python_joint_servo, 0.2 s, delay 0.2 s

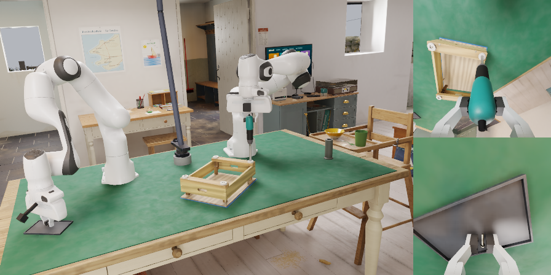R joints -76 31 24 137 -41 18 39, 394 -695 15, 1 0 -100, -81 -58 -1, 11. L joints -76 69 115 143 -58 87 -152, 423 193 299, 0 -1 -100, 68 73 -1, 35. Camera 1746 -580 650, -89 37 -27, 40 91 -6
right.servo_j([-1.319, 0.539, 0.415, 2.395, -0.709, 0.315, 0.676])
right.gripper.move(0.011)
left.servo_j([-1.334, 1.211, 2.008, 2.497, -1.011, 1.519, -2.662])
left.gripper.move(0.035)

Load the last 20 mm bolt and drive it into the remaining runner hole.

left.servo_j([-1.335, 1.210, 2.003, 2.503, -1.020, 1.515, -2.660])
left.gripper.move(0.025)
